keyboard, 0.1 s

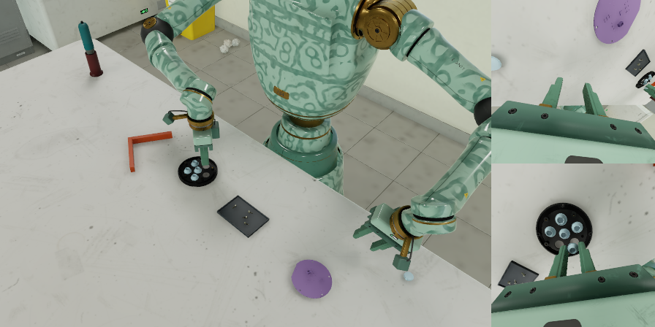R -111 825 850, 1 100 -1, -13 1 99, 21. L 281 810 564, -35 88 33, -81 -46 37, 40. Camera 1630, 0 71 71, 100 0 0

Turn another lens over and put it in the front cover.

R> f2 x2 L> d19 f4 s14 k4 q1 l5
